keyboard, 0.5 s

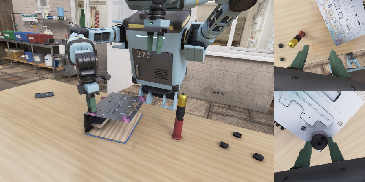R -183 346 701, 7 100 5, 57 0 -82, 36. L 78 89 754, 0 100 0, -55 0 84, 48. Base. Camera 480, 2 35 94, 100 -5 0

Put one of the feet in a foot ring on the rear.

R> d3 f5 w1 k2 j3 x10
